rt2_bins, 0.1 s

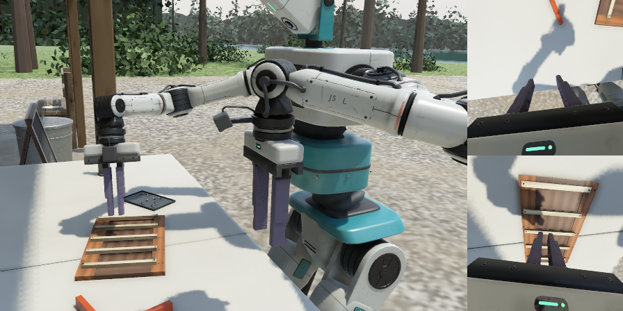R 551 -90 838, 2 28 -96, -96 27 6, 13. L 341 330 938, 0 0 -100, 0 -100 0, 56. Base. Camera 656 948 1257, -36 -90 -26, -93 37 2

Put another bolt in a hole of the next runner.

0 118 112 127 114 133 127 229 128 128 128 128 128 128 144 128 128 128
